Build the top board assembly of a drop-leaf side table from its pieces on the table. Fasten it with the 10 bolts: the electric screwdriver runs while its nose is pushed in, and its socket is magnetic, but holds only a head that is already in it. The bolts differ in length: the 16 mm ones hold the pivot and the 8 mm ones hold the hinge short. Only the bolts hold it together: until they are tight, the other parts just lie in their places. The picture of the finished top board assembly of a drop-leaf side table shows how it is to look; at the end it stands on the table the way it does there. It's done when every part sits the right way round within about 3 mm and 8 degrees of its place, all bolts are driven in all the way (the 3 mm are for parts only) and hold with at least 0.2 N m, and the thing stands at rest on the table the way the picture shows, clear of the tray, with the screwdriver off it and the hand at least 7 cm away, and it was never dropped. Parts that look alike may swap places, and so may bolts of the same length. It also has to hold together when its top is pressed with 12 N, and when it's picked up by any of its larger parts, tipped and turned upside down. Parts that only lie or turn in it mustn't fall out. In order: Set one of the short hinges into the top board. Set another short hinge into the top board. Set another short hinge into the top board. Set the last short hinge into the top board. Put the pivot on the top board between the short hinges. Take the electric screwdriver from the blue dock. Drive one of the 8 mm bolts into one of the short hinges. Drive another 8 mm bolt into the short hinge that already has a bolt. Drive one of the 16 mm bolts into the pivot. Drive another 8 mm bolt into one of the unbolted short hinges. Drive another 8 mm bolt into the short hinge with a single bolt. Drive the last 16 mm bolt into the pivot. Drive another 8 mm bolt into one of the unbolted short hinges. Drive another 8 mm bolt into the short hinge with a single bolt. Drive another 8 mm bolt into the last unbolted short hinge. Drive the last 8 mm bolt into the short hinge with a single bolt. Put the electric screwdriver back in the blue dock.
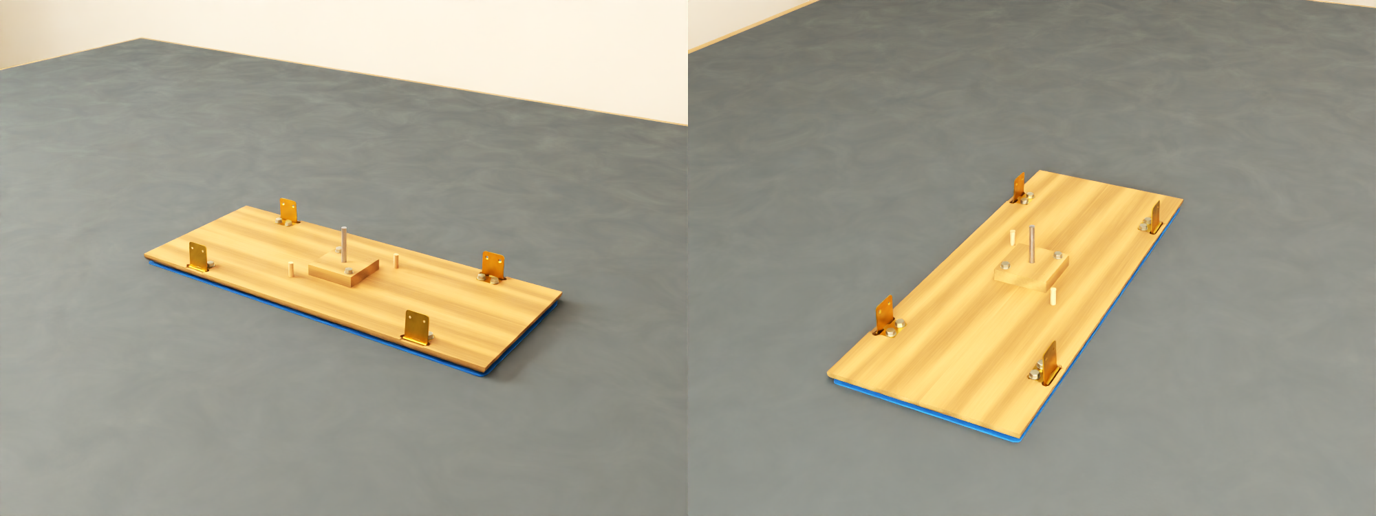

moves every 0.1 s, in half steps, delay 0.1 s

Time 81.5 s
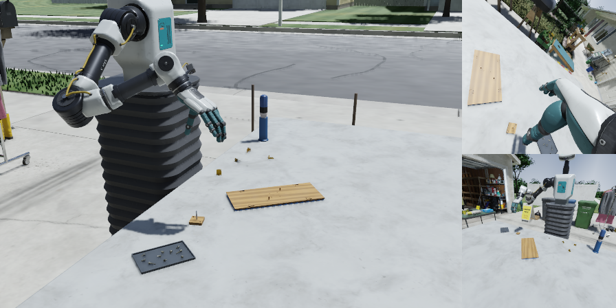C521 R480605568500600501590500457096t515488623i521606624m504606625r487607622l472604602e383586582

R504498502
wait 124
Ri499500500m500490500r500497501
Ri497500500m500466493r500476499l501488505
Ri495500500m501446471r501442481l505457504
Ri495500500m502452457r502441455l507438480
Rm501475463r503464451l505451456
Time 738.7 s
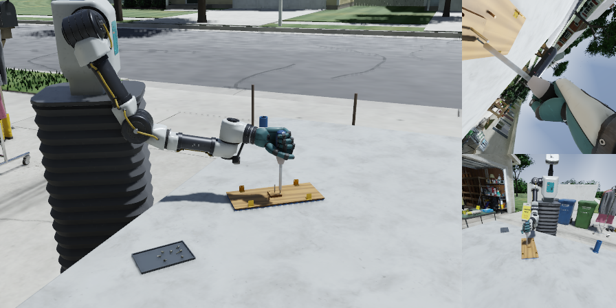C521 R547628585556511418582512557000t536563603i520536570m506534569r491531564l478531562e423609604

Ri500509486
R498496502m499511492
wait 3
Rr498512490
hold
hold
Rl502509485
R498498502
R498502502
hold
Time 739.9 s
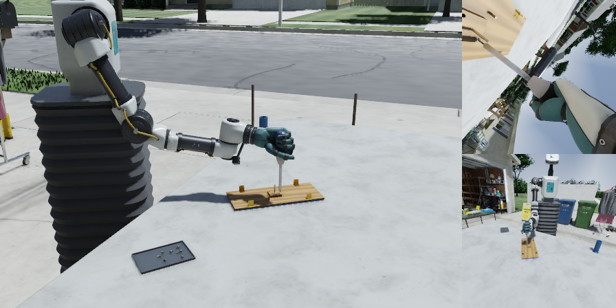C521 R547629586556510418582512557000t536563603i520536570m505534569r491531564l478531562e423609604

R498500500
hold
R498500502
hold
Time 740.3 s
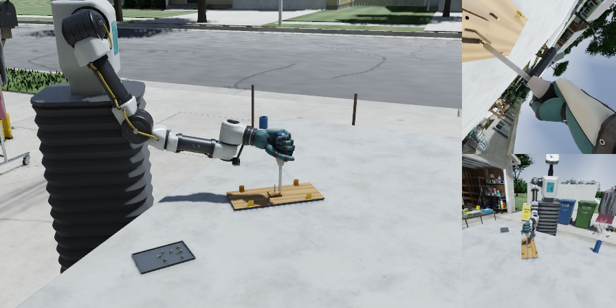C521 R547630585556511418582512557000t536563603i520536570m505534569r491531564l478531562e423609604

R498498502i501509485
R498498502
hold
hold
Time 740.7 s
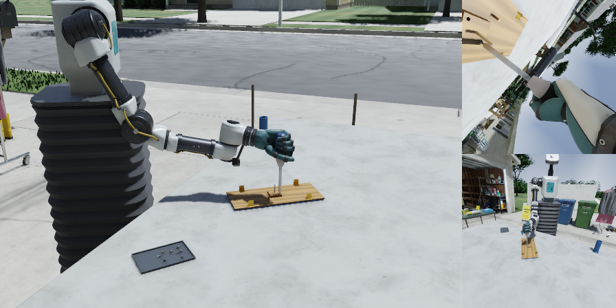C521 R547630585556511418582512557000t536563603i520536570m505534569r491531564l478531562e423609604

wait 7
R498498502
Rm500510491
hold
hold
hold
hold
Ri500510486
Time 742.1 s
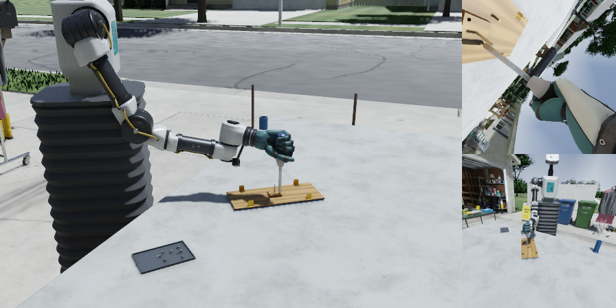C521 R547630585556511418582512557000t536563603i519536570m505534569r491531564l478531562e423609604

hold
hold
hold
hold
Rm499511492
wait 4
Rr499513490
hold
R500500500
R500502498i501509486
R500502498
R500502498
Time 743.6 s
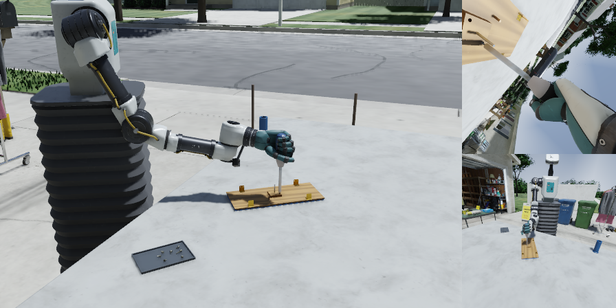C521 R547631585556512418581511557000t536563603i520536570m505534569r491531564l478531562e424609603

hold
hold
R498498502
R496498502
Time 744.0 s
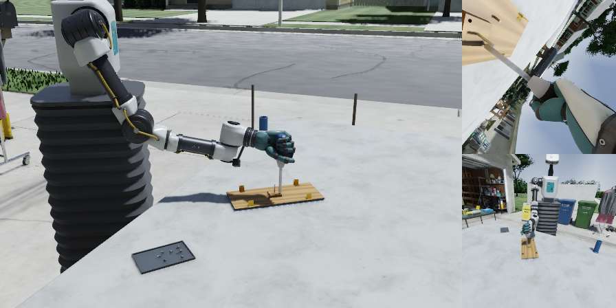C521 R547631585556512418581511557000t536563603i520536570m505534569r491531564l478531562e424609603

hold
R496500500
hold
R498500498
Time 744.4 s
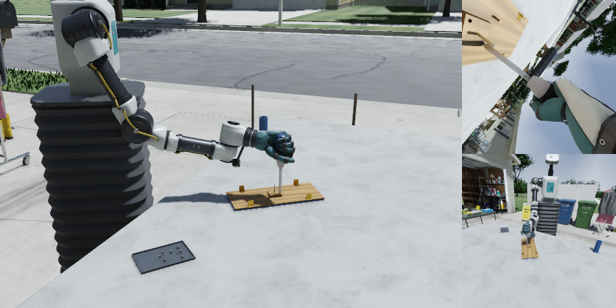C521 R547631585556512418582511557000t536563603i520536570m505534569r491531564l478531562e424609603

hold
R498500500
hold
R498498502r498512491
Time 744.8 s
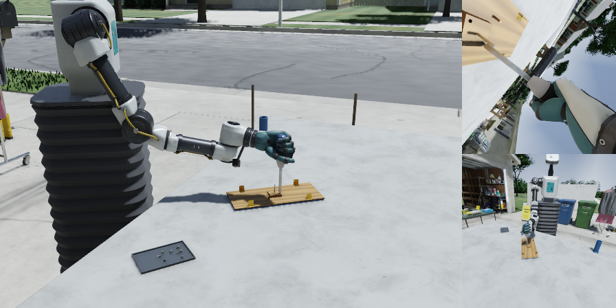C521 R547631585556512418582511557000t536563603i520536570m505534569r491531564l478531562e424609603

hold
hold
Rm500510491
hold
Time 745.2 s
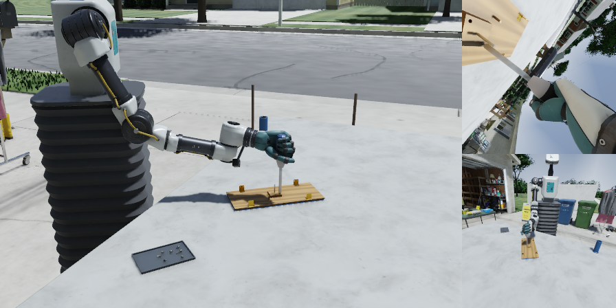C521 R547631585556512418582511557000t536563603i520536570m506534569r491531564l478531562e424609603

hold
R498500500r498512490
hold
R500502500i501510486
hold
